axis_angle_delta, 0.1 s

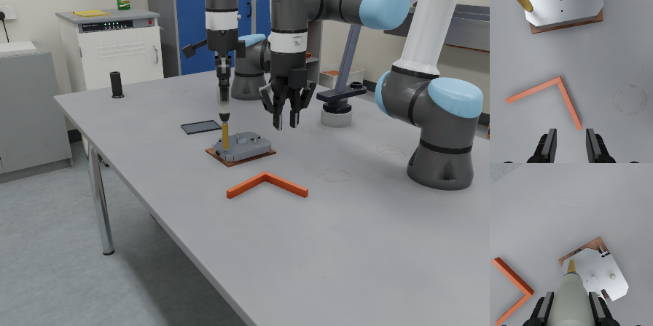R 453 50 197, 0 0 -100, -50 -86 0, 37. L 408 241 172, 0 0 -100, -98 17 0, 31. Camera 982 944 498, -50 -75 -44, -83 55 -1

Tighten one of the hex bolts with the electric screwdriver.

right position: 0.0 -0.1 -0.4; rotation: -0.65 -0.75 -0.13 0.3; gripper: 2.7
left gripper: 3.2
